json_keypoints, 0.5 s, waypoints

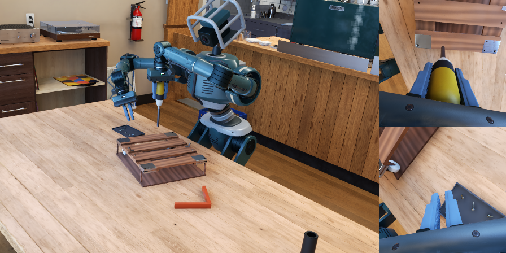R 394 -176 96, 2 55 -84, 71 -59 -38, 10. L 385 21 262, 0 -1 -100, 92 -38 0, 35. Base. Camera 1506 1363 803, -65 -66 -36, -73 68 8
{"right": {"points": [391.9, -241.7, 196.4, 383.4, -167.0, 101.7, 404.6, -184.6, 90.6]}, "left": {"points": [385.4, 22.0, 381.9, 410.6, 10.3, 261.9, 359.7, 31.4, 261.8]}, "base": [0.0, 0.0, 0.000]}

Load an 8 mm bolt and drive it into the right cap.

{"right": {"points": [366.7, -257.6, 198.6, 368.6, -217.4, 84.5, 368.4, -246.5, 78.2]}, "left": {"points": [348.1, 123.0, 380.0, 356.3, 117.5, 260.0, 337.8, 125.2, 260.0]}, "base": [0.1, 0.0, 0.000]}
